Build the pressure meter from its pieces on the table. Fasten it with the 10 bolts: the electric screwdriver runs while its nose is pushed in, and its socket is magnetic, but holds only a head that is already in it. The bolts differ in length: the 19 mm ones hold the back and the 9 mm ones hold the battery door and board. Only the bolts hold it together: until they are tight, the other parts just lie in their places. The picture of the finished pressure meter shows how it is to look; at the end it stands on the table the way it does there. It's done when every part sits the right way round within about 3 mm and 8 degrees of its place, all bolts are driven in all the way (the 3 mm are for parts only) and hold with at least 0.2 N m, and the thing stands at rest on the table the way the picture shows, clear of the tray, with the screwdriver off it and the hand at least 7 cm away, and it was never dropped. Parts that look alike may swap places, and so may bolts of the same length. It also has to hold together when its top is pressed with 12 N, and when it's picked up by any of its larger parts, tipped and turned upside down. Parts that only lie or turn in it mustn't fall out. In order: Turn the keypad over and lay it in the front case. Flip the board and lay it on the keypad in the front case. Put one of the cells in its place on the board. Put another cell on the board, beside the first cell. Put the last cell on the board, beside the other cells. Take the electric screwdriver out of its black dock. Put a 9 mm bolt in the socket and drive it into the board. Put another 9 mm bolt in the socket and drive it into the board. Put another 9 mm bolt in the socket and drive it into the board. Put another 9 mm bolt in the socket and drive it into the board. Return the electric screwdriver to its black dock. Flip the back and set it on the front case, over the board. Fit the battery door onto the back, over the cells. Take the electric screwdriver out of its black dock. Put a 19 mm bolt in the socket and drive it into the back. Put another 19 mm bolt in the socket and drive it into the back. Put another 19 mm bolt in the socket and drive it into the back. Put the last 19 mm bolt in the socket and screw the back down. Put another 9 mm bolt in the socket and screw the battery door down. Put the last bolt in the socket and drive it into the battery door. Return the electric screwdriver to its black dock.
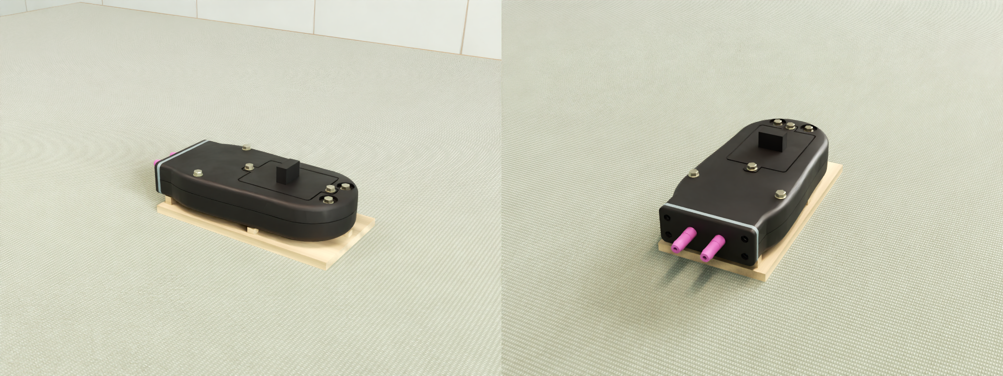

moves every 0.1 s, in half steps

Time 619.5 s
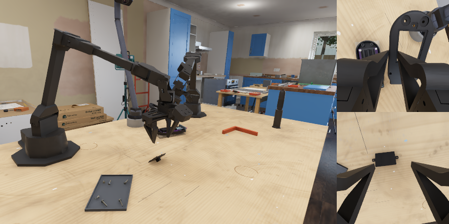C514 R503567412499599513572491568066 L500560493455589507466476591015

R515518451478492496500 L532522485493488423500
R506520473487496498500 L528516478488488436500
R503510489 L520518480487490453500
R504496496496500496500 L513526488492494470500
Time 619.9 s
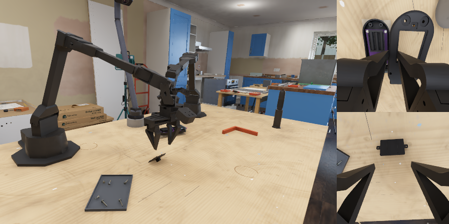C514 R504570406500600504570497571066 L505564492488599504455491589015

R504486499499500496500 L507526493494498484500
L503520495
L501514499497500497500
hold
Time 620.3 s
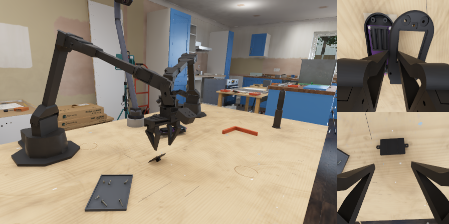C514 R504571406500600503570498571066 L506569491497600501453498588015

hold
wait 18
R504484502500500494500
hold
hold
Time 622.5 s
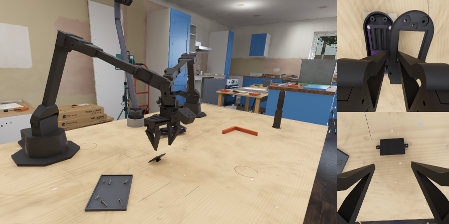C514 R504571406500600504570497571066 L507570491498600501453498588015

hold
hold
hold
hold
R503484500
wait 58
L499490493
L502488485496500501500
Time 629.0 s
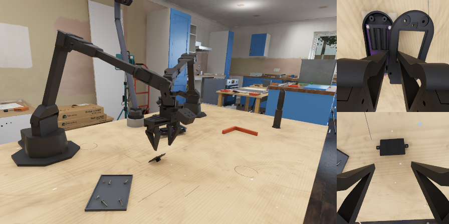C514 R504571406500600504570498571066 L507570491498600501453498588015

L506486473
L511486461
L515488451494500500500
L522492443
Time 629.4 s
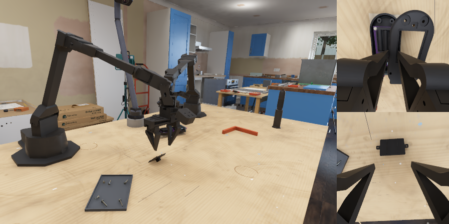C514 R504571406500600504570498571066 L508570486498600501453499588015

L522496440
L523500442494500500500
L518504451
L514506458
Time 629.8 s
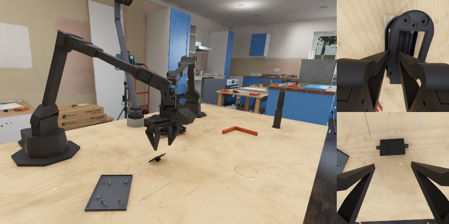C514 R504571406500600504570498571066 L511572480499600500453499588015

L507506469493498501500
L503506476
L501506486496500501500
L503508495
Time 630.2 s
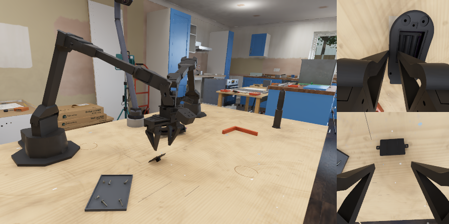C514 R504571406500600504570498571066 L512575477499600499453500588015

L504496499
L506478497494500503500
L506468497
L507464496491500502500
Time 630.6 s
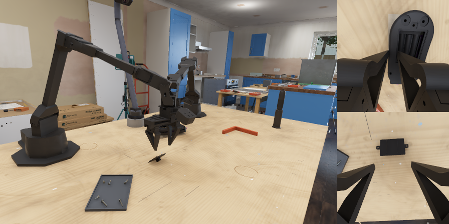C514 R504571406500600504570498571066 L512576477499600500453500588015

L507476499493500501500
L506494500497500500500
L504498499
L504498499
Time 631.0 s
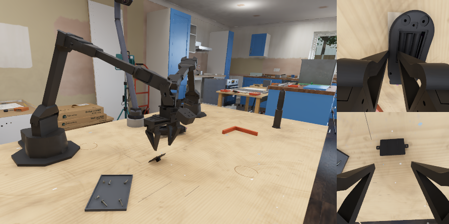C514 R504571406500600504570498571066 L513578478499600500453500588016

L504498499
L504496499
hold
hold
hold
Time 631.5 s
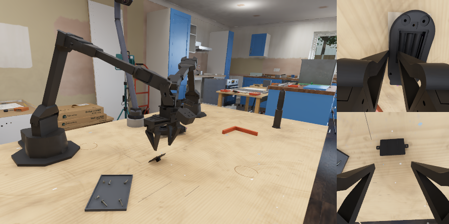C514 R504571406500600504570498571066 L513578478499600499453500588015

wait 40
L503492497
L500482497496500501500
L497476494494500503514
L497474494494500503504
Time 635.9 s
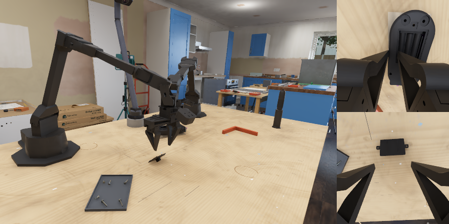C514 R504571406500600504570498571066 L513578478499600499453500588018

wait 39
L497474494
L498464491491500502500
L496450490490500504500
L496438487
L498428489
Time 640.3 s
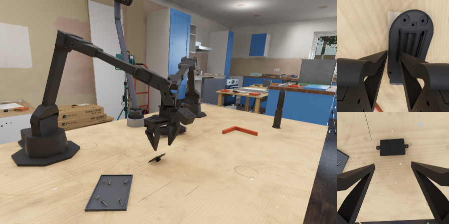C514 R504571406500600504570498571066 L513577478499600500453500588019

L498418489491506508500
L498414491494512514500
L499424493499524523500
L502442496504534531500
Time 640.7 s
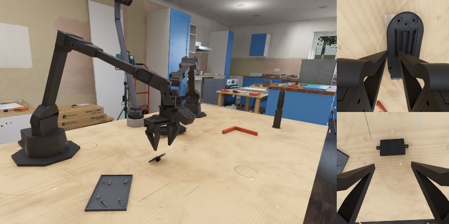C514 R504571406500600504570498571066 L512573478495600503458496591019

L503452495505544541500
L502456493503550551500
L501456489498554558500
L501456486492556563500
